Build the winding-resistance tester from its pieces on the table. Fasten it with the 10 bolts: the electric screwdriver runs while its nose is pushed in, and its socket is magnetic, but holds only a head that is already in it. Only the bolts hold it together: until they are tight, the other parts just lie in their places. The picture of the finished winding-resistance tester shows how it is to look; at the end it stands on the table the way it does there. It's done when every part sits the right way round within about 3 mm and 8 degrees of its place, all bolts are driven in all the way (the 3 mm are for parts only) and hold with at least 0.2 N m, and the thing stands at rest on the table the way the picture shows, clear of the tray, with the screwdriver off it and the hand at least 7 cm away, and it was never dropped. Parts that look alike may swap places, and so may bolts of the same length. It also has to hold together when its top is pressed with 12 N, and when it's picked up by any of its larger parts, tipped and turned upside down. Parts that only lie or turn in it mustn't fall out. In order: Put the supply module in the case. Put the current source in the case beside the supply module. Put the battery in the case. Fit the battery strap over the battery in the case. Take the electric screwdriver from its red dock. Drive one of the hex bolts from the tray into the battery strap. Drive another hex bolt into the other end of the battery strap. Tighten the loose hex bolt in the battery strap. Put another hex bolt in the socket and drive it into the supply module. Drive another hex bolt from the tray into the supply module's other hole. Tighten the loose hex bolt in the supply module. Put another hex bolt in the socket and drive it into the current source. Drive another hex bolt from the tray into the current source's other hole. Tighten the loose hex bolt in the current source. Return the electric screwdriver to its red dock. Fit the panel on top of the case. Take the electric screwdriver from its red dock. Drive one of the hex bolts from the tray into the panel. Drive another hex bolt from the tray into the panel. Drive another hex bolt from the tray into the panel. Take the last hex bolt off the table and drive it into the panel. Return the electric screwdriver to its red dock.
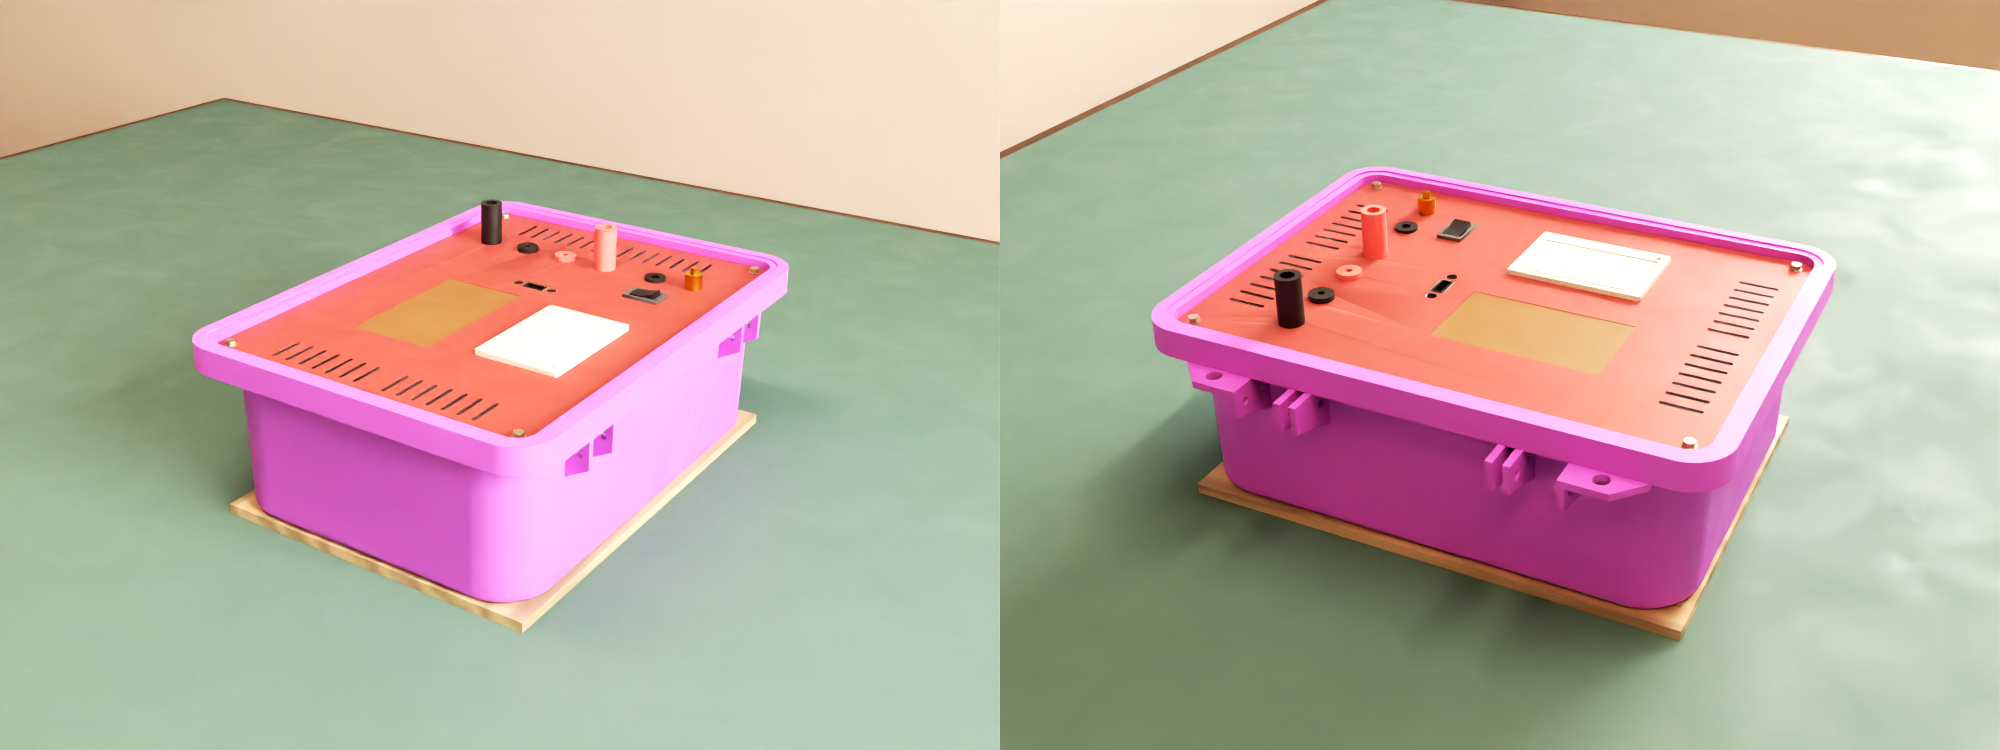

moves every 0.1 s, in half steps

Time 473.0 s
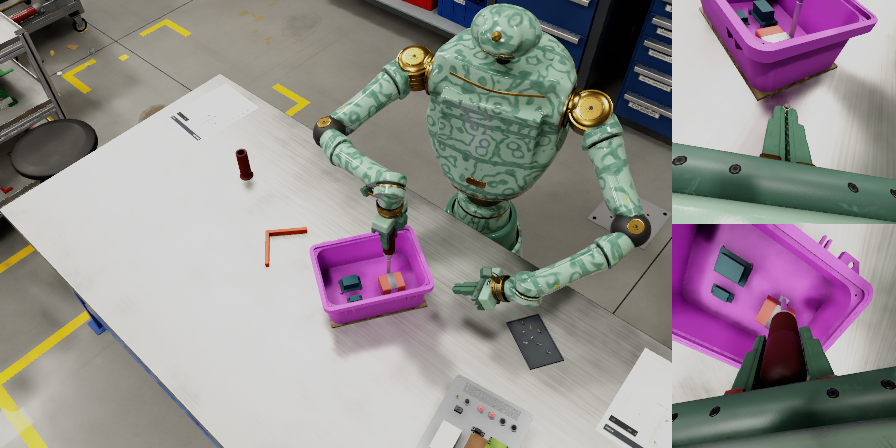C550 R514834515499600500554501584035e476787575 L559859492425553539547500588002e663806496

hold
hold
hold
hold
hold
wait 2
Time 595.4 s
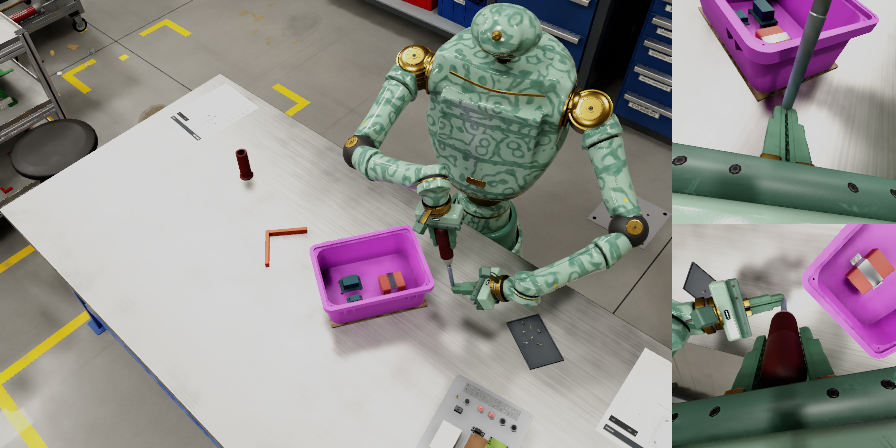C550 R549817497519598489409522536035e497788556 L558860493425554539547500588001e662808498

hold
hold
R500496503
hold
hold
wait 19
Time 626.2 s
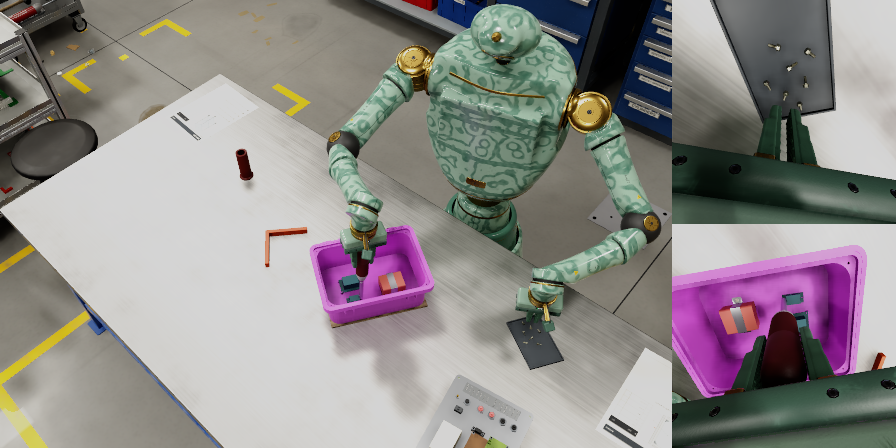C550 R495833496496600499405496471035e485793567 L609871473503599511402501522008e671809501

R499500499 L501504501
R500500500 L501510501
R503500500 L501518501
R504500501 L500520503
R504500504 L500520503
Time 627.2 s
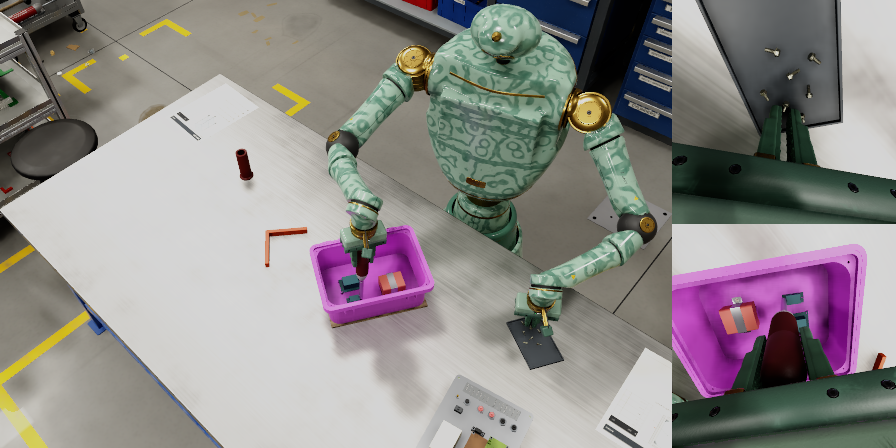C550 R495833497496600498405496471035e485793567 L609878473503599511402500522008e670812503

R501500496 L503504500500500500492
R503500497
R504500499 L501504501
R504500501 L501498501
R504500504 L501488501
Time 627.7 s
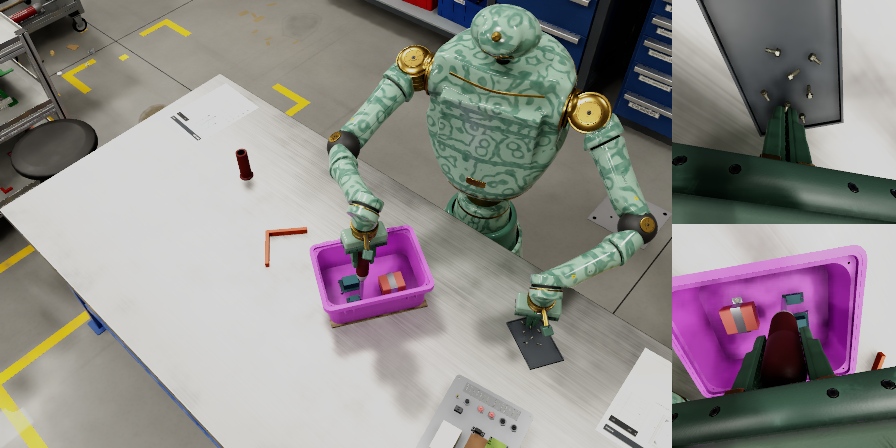C550 R496833496495600499405495471035e485793567 L609878473503599511402500522002e670812503

R501500504 L499472501501492499500
R499500501 L494460503501482501500
L487458504503466503500
R499502499 L484462507506450503500
R500504500 L480470508508438503500
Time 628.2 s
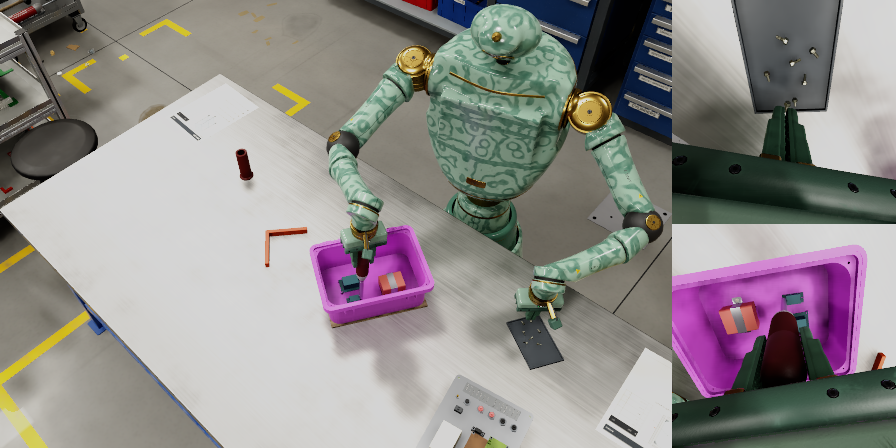C550 R495833497496600499405496471035e485793567 L607869474499599513400499497002e672808501

R500506500 L474480511511430503500
R501506501 L470486512514424503500
L469490511516422502500
L467492512517424500500
L466494514520424500500
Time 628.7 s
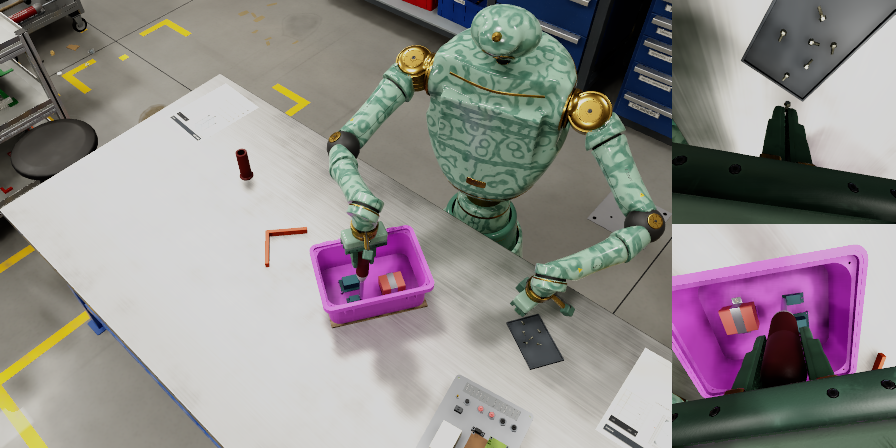C550 R496833497495600498405495470035e485793567 L599865477485597520425502433002e672807500

L466496514523424500500
L467496512524424499500
L467494512525426498500
L466494514527428496500
L466494514530428496500
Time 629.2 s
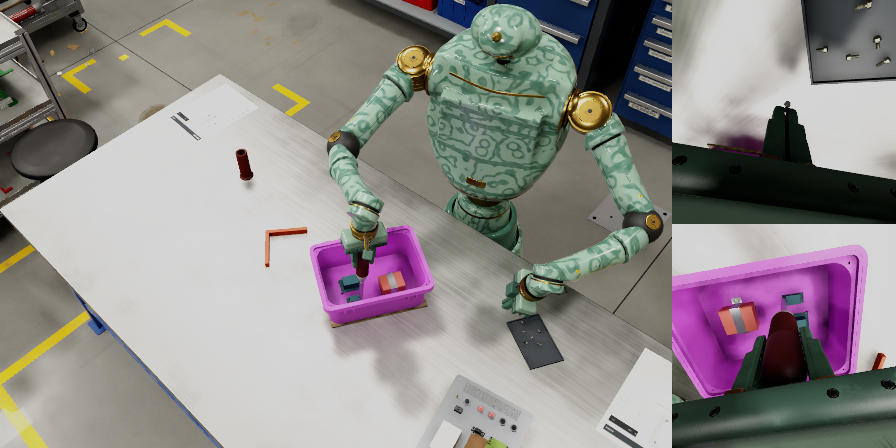C550 R496833497495600498405495471035e485794567 L590864480471592526486523404002e671807500

L466494511533428496500
L469496511535430494500
L469496511537432492500
L467496512538434494500
L466498514540434492500
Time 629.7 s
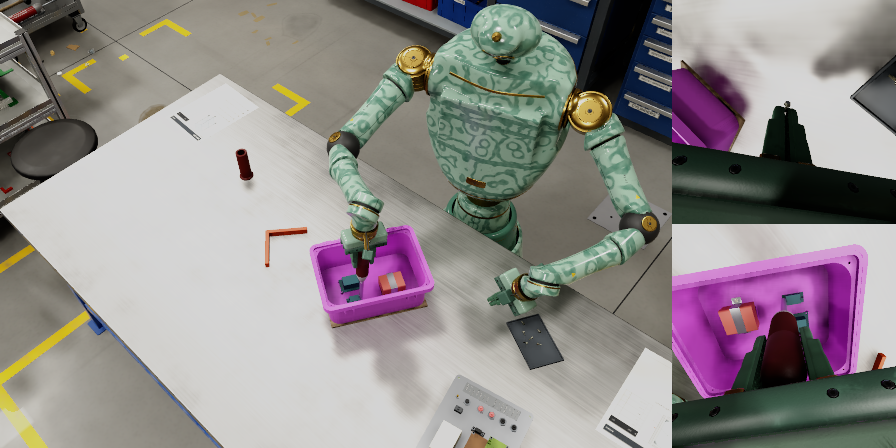C550 R496833497495600498405495471035e485794567 L582863484457584532547551428002e669808500

L467498512543434492500
L469496511544436491500
L469496511547438491500
L470494512548440489500
L470494515550440488500
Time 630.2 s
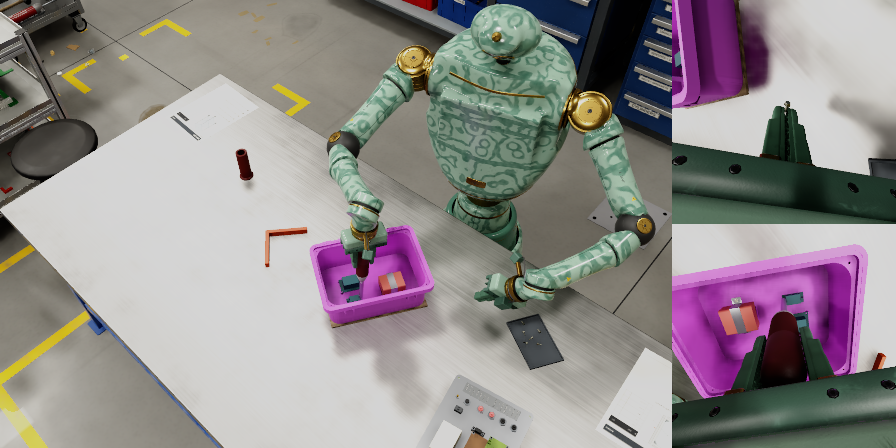C550 R496833497495600498405495471035e485794567 L573862487444574536578562493002e667810500

L469494514550442488500
L469496514553444488500
L469496514555446488500
L469494514557448487500
L470492512557450487500
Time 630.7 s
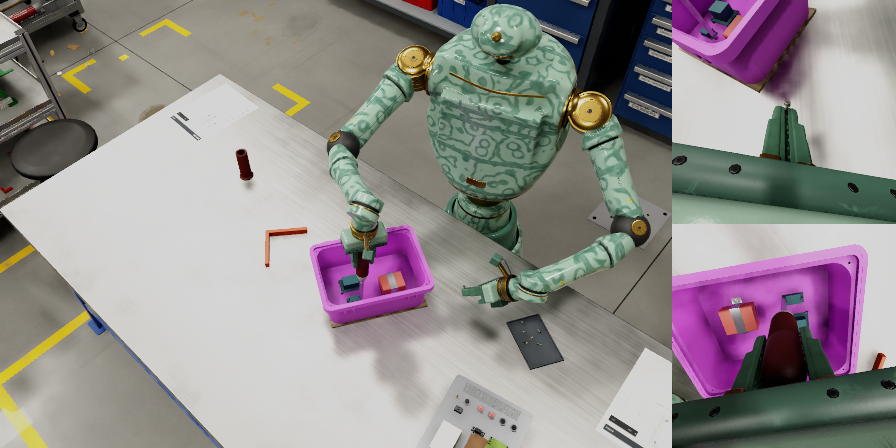C550 R496833497495600498405495471035e485794567 L564861491433563539570538560002e665812500

L472494511553456488500
L476496510548462489500
L482494507537472492500
L487494504526482495500
L493496501514490497500
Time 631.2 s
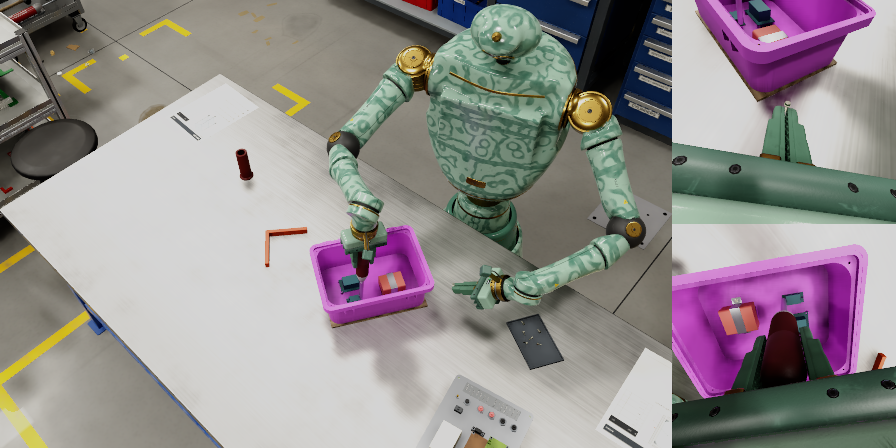C550 R496833497495600498405495471035e485794567 L558859493426554540548502588002e662813500

L497500500
hold
hold
hold
hold
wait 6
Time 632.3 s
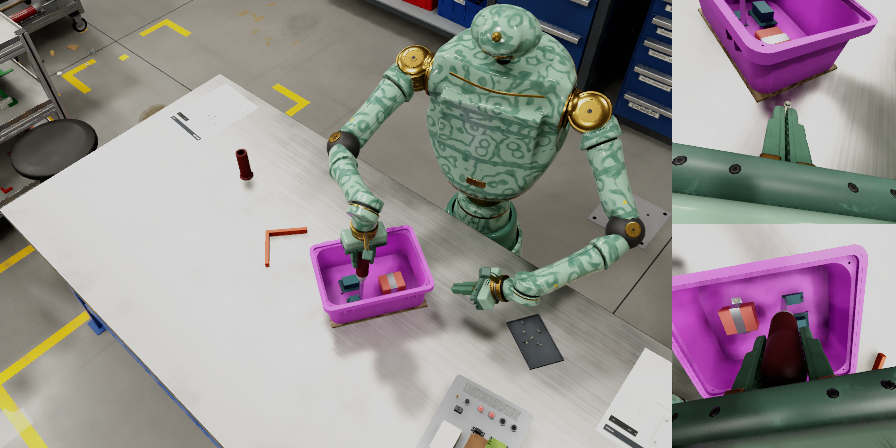C550 R496833497495600498405495471035e485794567 L558860493425553540547500588002e662813501

hold
hold
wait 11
R501504501
hold
hold
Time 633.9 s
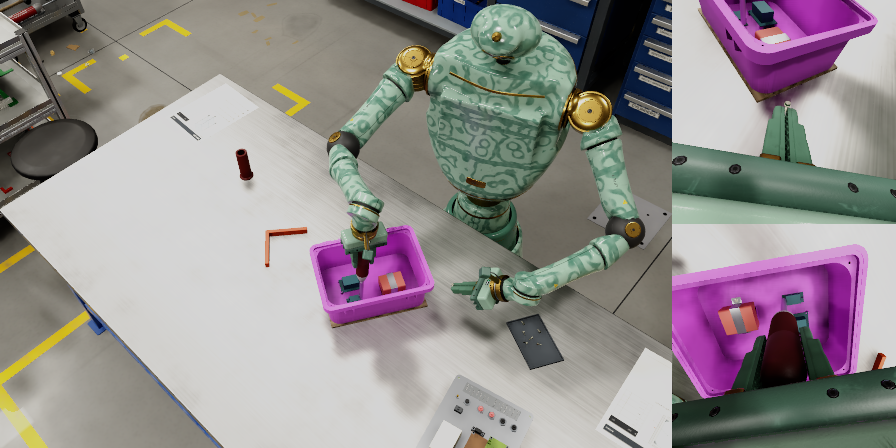C550 R496834497495600498405495471035e485794567 L558860493425553540547500588002e662813501

hold
R500504500
hold
hold
R501504501
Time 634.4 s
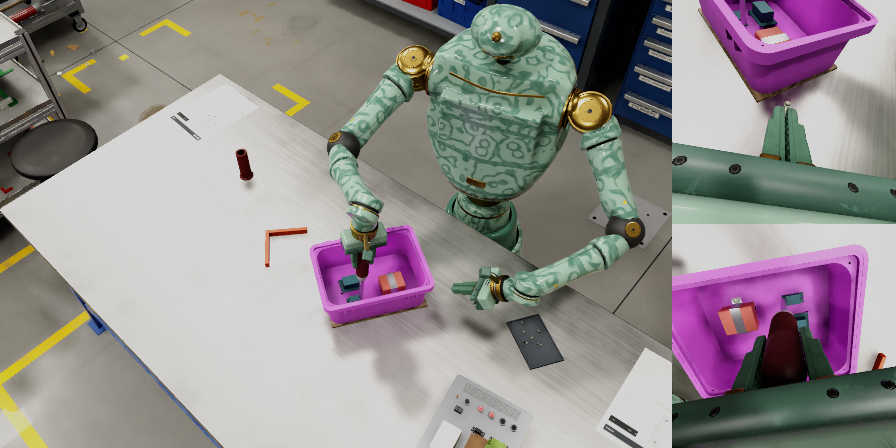C550 R495834496495600499405495471035e485794567 L558860493425553540547500588002e662813501

hold
hold
hold
hold
hold
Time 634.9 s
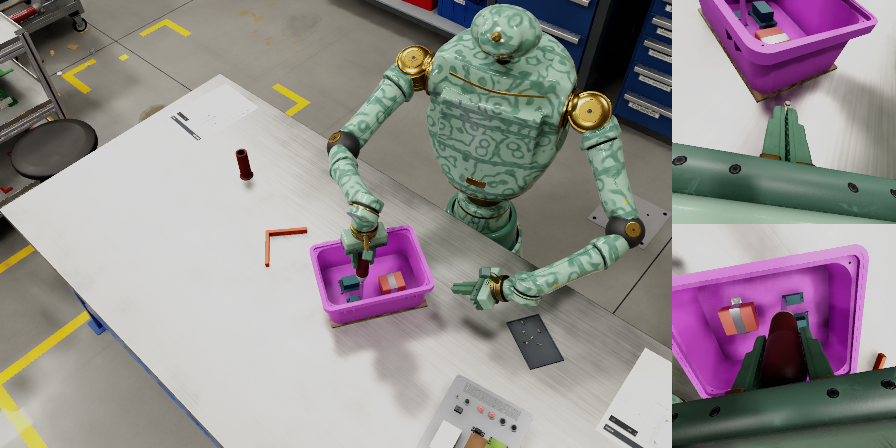C550 R496834497495600498405495471035e485794567 L558860493425553540547500588002e662813501

hold
hold
hold
hold
hold
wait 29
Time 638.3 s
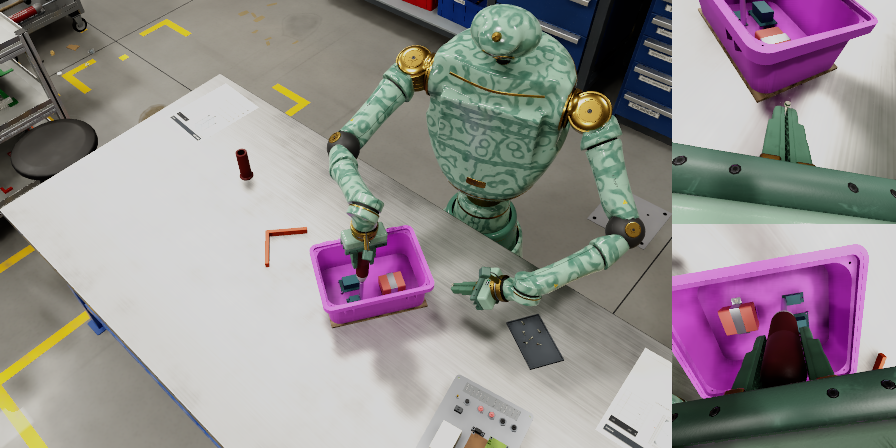C550 R496834497495600498405495471035e485794567 L558860493425553540547500588002e662813501

hold
hold
hold
hold
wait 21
R500500500
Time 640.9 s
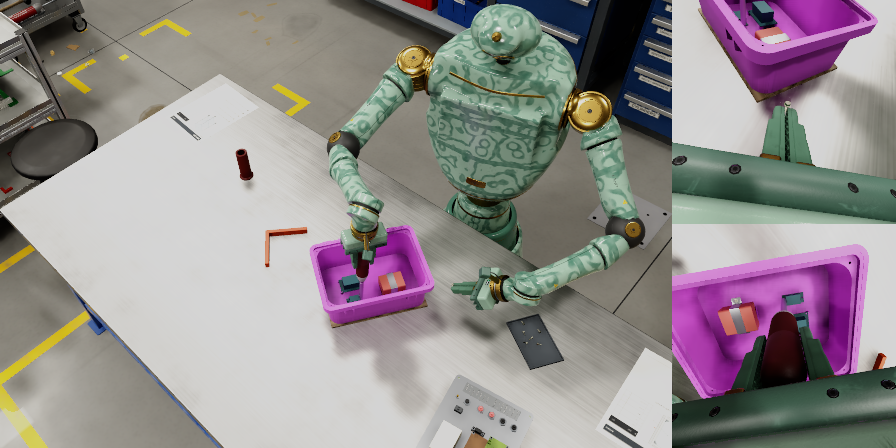C550 R496834497495600498405495471035e485794567 L558860493425553540547500588002e662813501

R500498500
R501490501
R501480501
R501462501
R503446503
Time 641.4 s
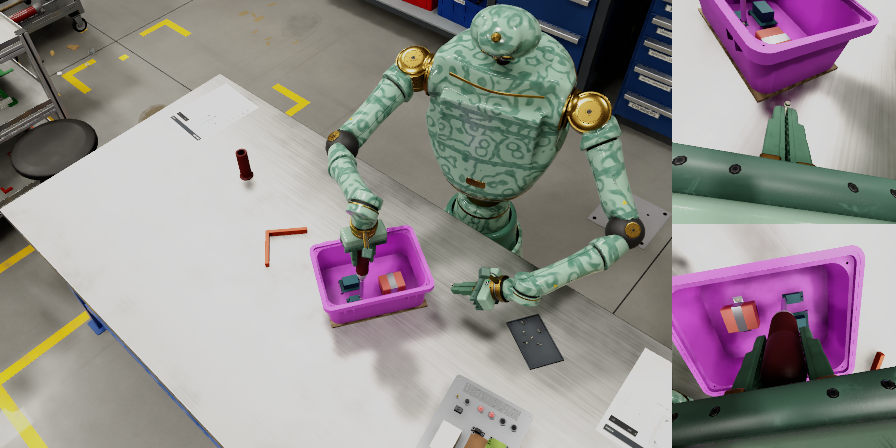C550 R496830497496600499405496471035e484791567 L558860493425553540547500588002e662813501

R501434501
R500426500
R499422501
R501420501499496499500
R514424500499490496500
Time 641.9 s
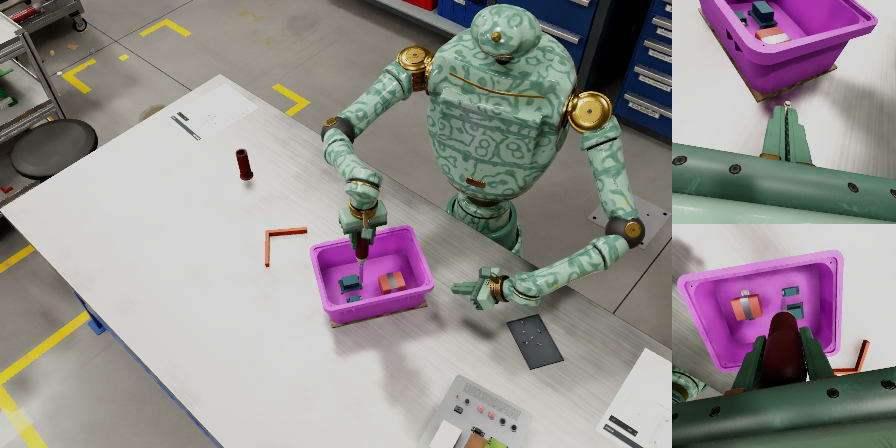C550 R496811497497600498405496469035e482778565 L558860493425553540547500588002e662813501

R530432499499480493500
R554446501496468490500e503466494
R575460503492458486500 L501498501
R588474504489454486500
R596484504489452486500
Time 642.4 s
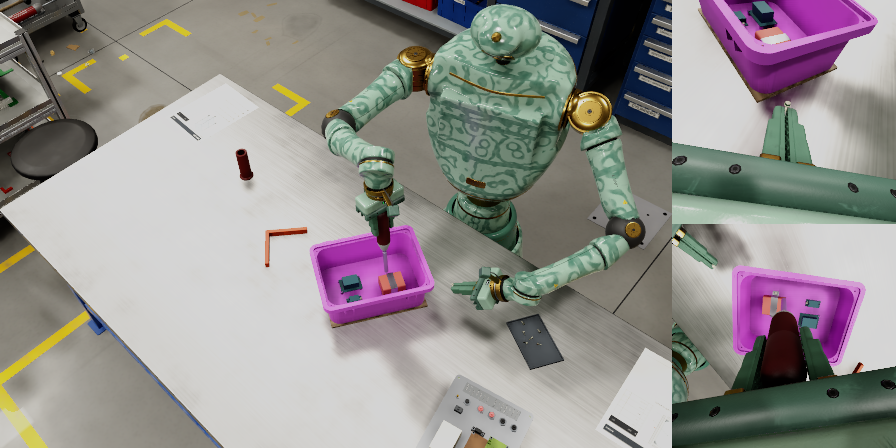C550 R512799497508599493419503442035e484772563 L558859493425553540547500588002e662813500

R602492505490456487500
R600496506492466489500
R597504506494478491500
R592514503496488496500
R578528500
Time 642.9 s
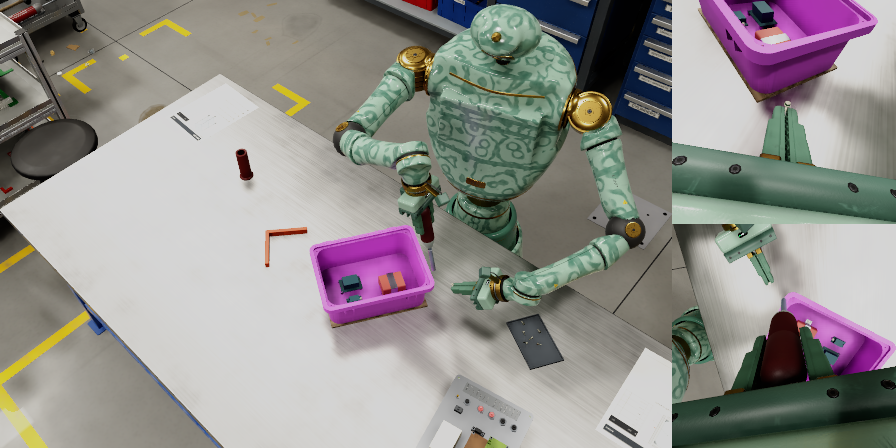C550 R538800498518598490439504421035e492778557 L558859493425553540547500588002e662813500

R561538500499498499500
R541542499
R523540498
R510530499
R504520501
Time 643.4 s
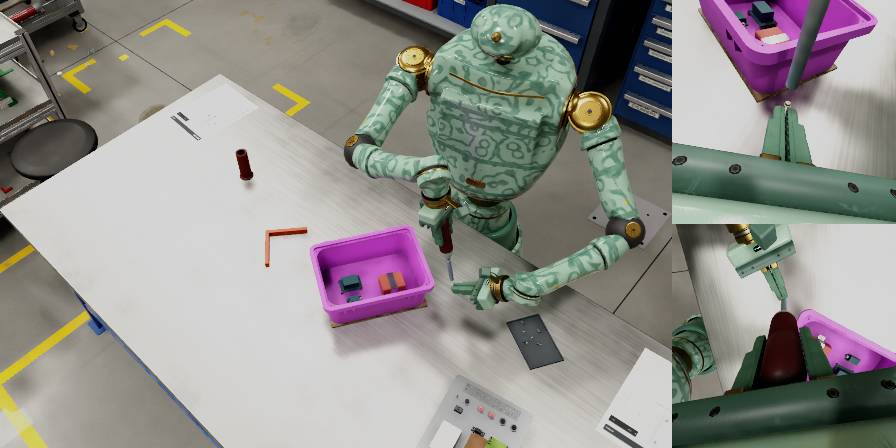C550 R548811497519598490439504421035e497787555 L558859493425553540547500588002e662813500

hold
hold
hold
hold
hold
hold
R501498501
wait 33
R501498501
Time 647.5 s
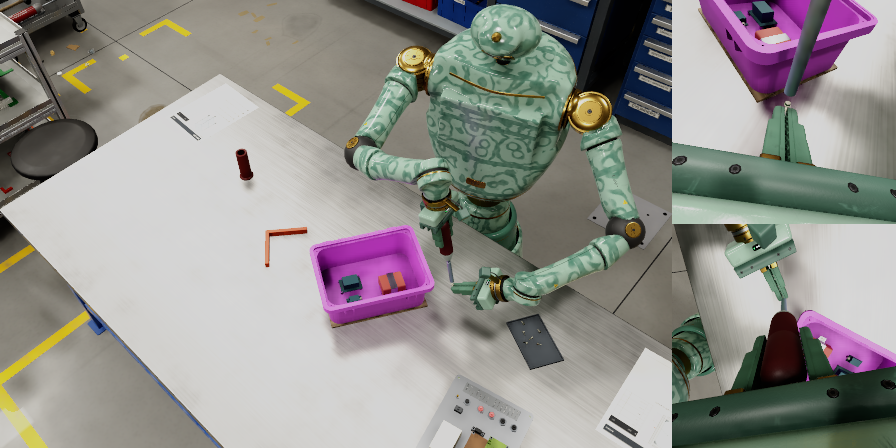C550 R548812497519598490439504421035e498788555 L558859493425553540547500588002e662813500

R504500501499500499500
R507502499499500496500
R507504499
R503506503
R499506504
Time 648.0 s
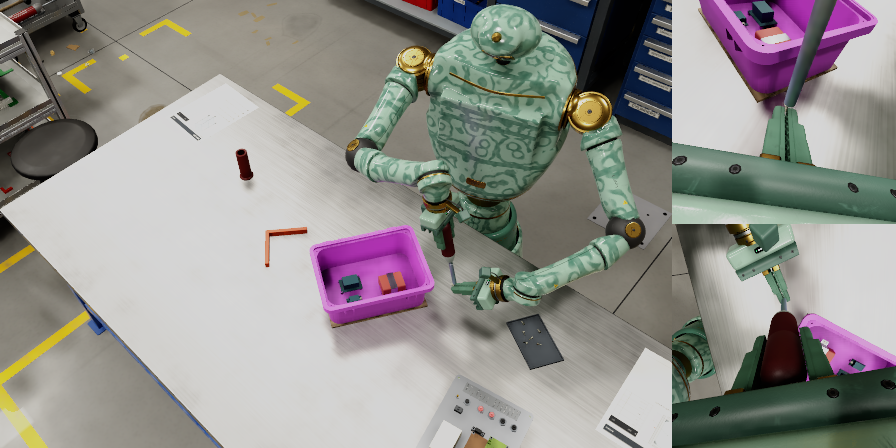C550 R549814497521597490439505421035e498790555 L558859493425553540547500588002e662813500

R497504506
R497502506
R496502504
R497502503
R497500503
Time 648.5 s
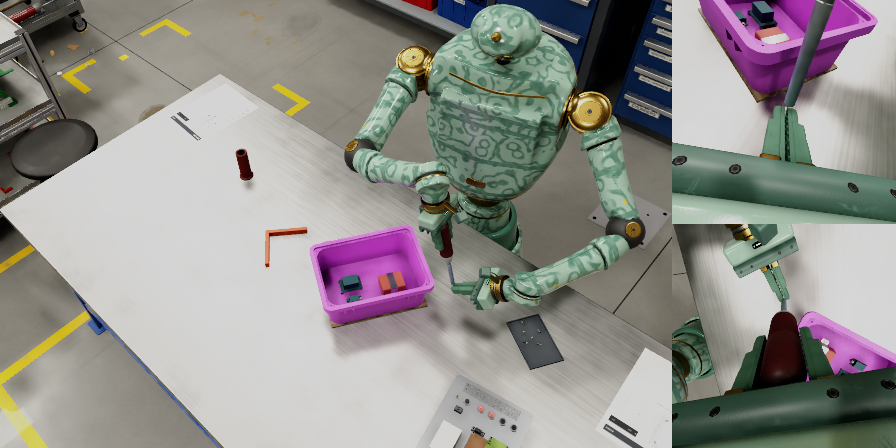C550 R549815498521597490439504421035e497791556 L558859493425553540547500588002e662813501

R497500503
R497500503
R499500504
R499502504
R499502504
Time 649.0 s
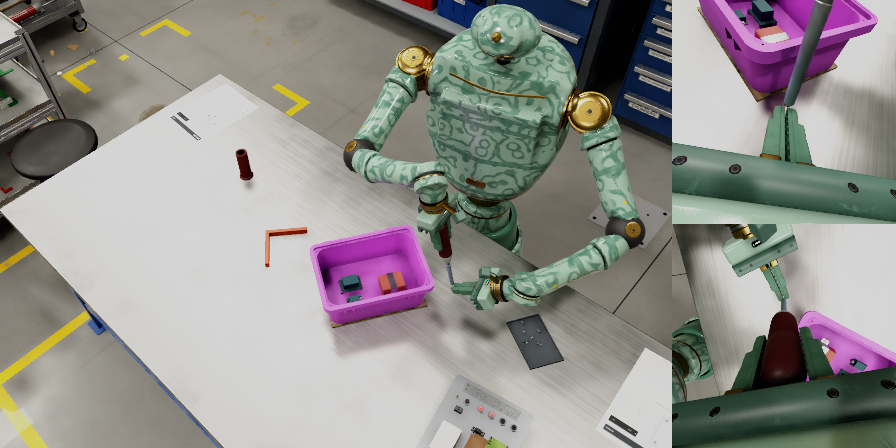C550 R548816498522597489439504421035e497792557 L558860493425554540547500588002e662813501

R501496501
hold
hold
hold
hold
L501498501
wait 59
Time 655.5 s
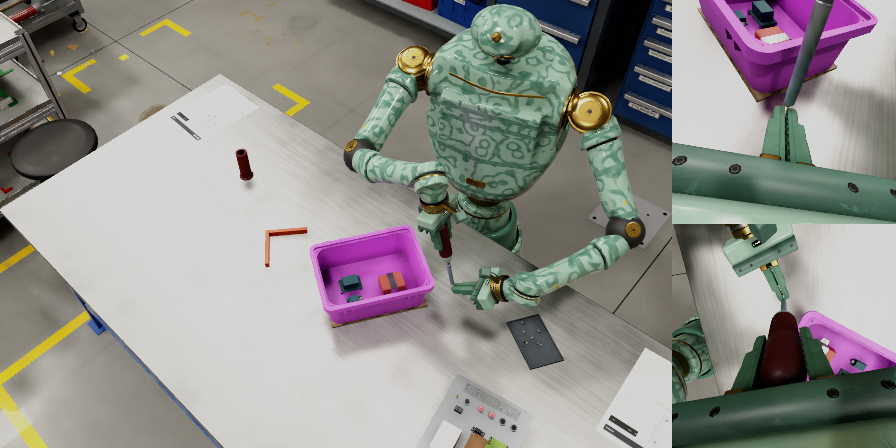C550 R548816498521597489439504421035e497792557 L558860493425553540547500588002e662813501

R499498499
R497498497
R500498497
R503498500
R504498501
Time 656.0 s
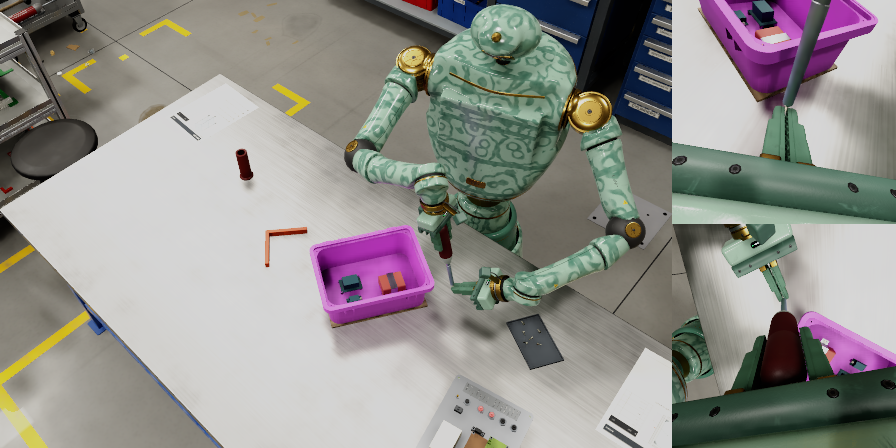C550 R548816497521597490439505421035e497792556 L558860493425553540547500588002e662813501

R503498506
R500498506
R496498504
R497498500
R500498497
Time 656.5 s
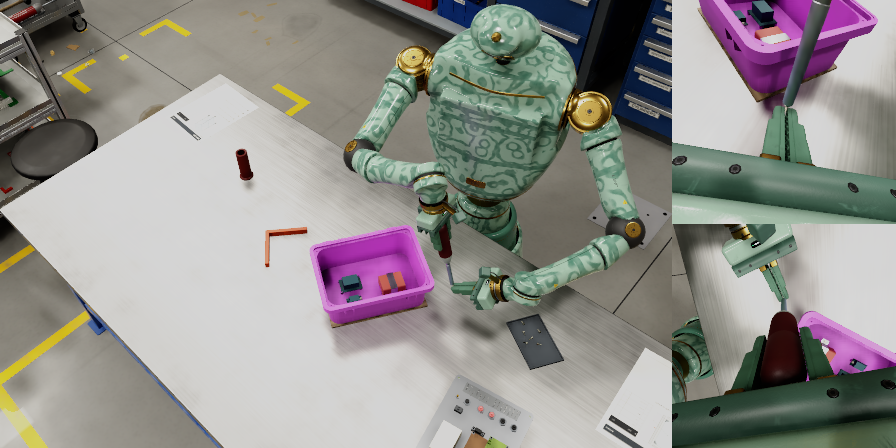C550 R548816497521597489439505421035e497792557 L558860493425553540547500588002e662813501

hold
R503498500500504500500
R503498503506530497500
R501498504511558495500
R501498504514572492500
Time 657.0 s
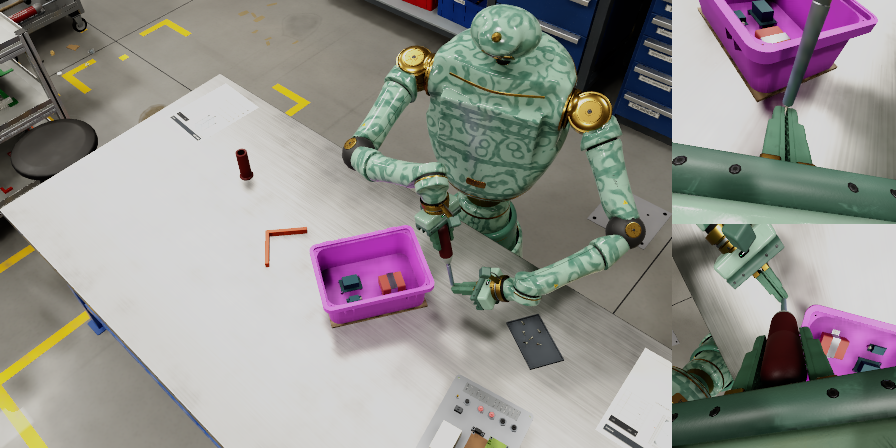C550 R548816498521597489419511442035e496790556 L558860493425553540547500588002e662813501

R501498501514574492500
R503498500516576493500
R501496501517576492500
R501496501514574492500e493484501
R500496503513568493500
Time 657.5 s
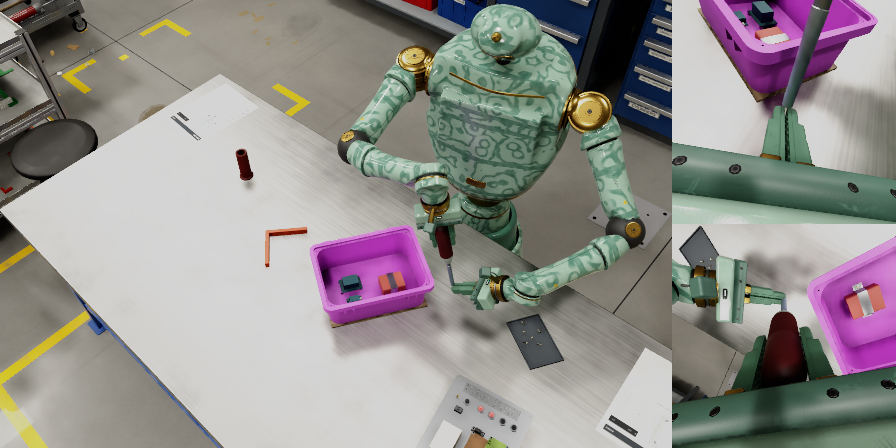C550 R548816498520597488403522510035e493784557 L558860493425553540547500588002e662813501

R501496501510542496500
hold
hold
hold
R500496503500500500500
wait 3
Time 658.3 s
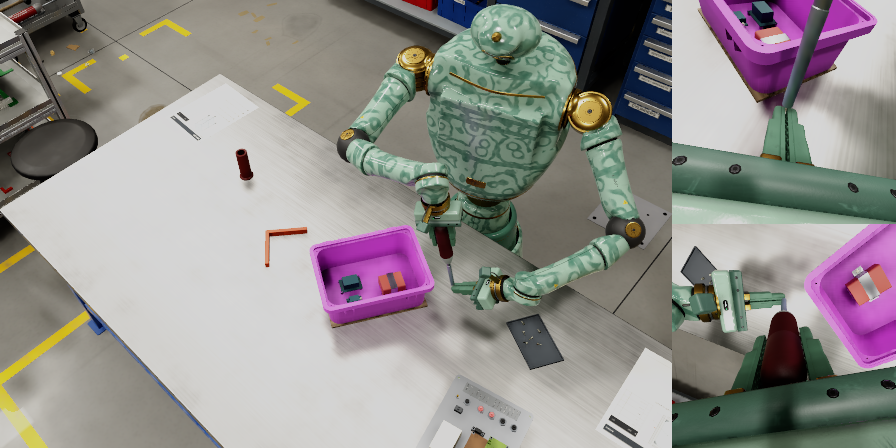C550 R548816498520597488405522522035e493783557 L558859493425553540547500588001e662813501

hold
hold
hold
hold
hold
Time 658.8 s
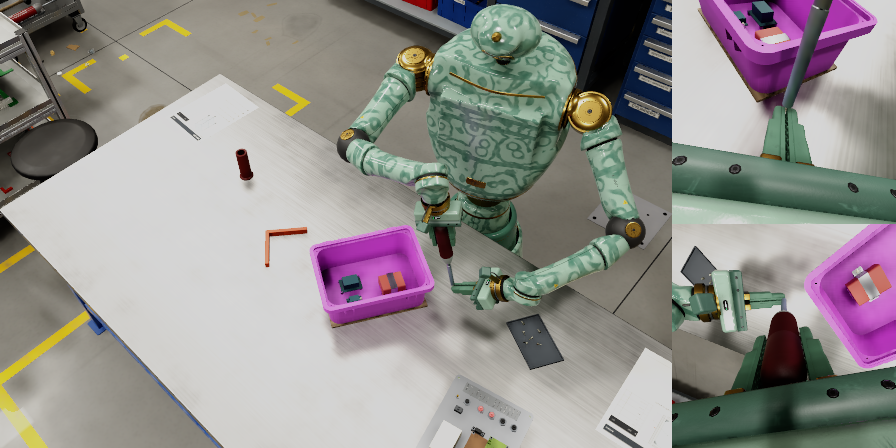C550 R548816498520597489405522522035e493783557 L558859493425553540547500588001e662813501

hold
hold
hold
hold
hold
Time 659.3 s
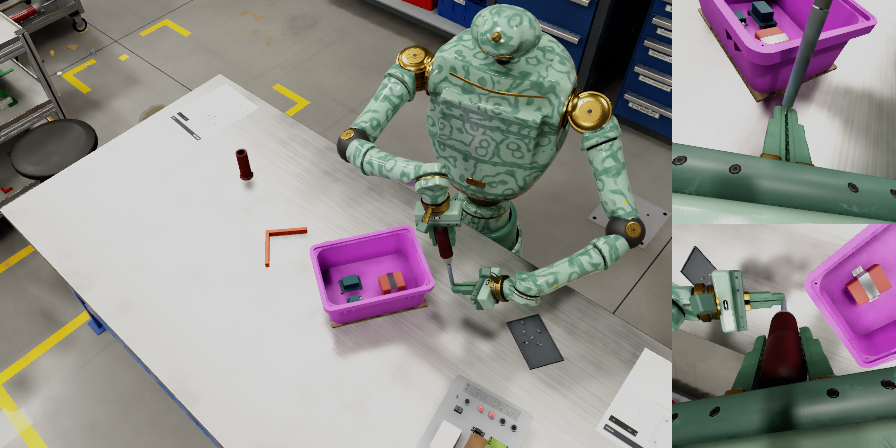C550 R548816498520597489405522522035e493783557 L558859493425553540547500588001e662813501

hold
hold
hold
hold
hold
hold
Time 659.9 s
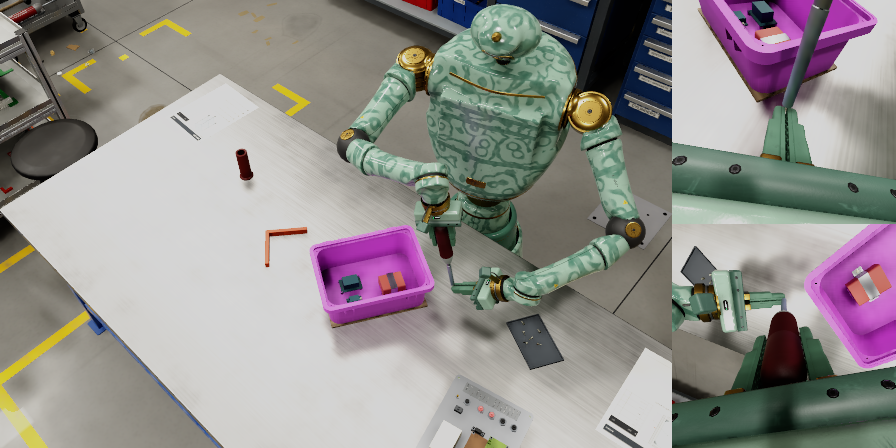C550 R548816498520597488405522522035e493783557 L558859493425553540547500588001e662813501

hold
hold
hold
hold
hold
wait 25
